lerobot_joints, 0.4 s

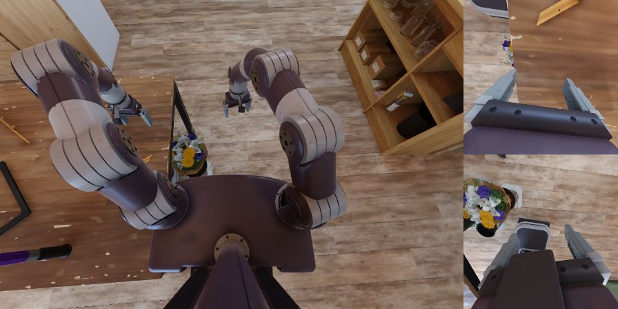R joints -20 44 32 62 0 41 0, 511 -24 70, 0 0 -100, 34 -94 0, 94. L joints 30 21 43 78 0 38 -34, 416 394 131, 0 -1 -100, 7 100 -1, 94. Torso joints 699. Base. Head 0 68. Camera 3 1 789, 37 0 -93, 0 -100 0
{"right_j1.pos": -20.1, "right_j2.pos": 44.3, "right_j3.pos": 32.5, "right_j4.pos": 62.4, "right_j5.pos": 0.0, "right_j6.pos": 40.8, "right_j7.pos": 0.4, "right_grip.pos": 100, "left_j1.pos": 30.2, "left_j2.pos": 20.6, "left_j3.pos": 43.3, "left_j4.pos": 78.1, "left_j5.pos": 0.2, "left_j6.pos": 37.9, "left_j7.pos": -34.3, "left_grip.pos": 100, "t1.pos": 698.6, "forward.pos": 0.0, "left.pos": 0.0, "turn_left.pos": 0.0, "pan.pos": -0.1, "tilt.pos": 67.9}

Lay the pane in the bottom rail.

{"right_j1.pos": -20.1, "right_j2.pos": 43.7, "right_j3.pos": 32.8, "right_j4.pos": 62.9, "right_j5.pos": 0.0, "right_j6.pos": 40.4, "right_j7.pos": 0.4, "right_grip.pos": 100, "left_j1.pos": 30.3, "left_j2.pos": 20.1, "left_j3.pos": 43.5, "left_j4.pos": 78.6, "left_j5.pos": 0.2, "left_j6.pos": 37.7, "left_j7.pos": -34.5, "left_grip.pos": 100, "t1.pos": 698.6, "forward.pos": 33.6, "left.pos": 2.9, "turn_left.pos": 0.8, "pan.pos": 0.0, "tilt.pos": 67.9}
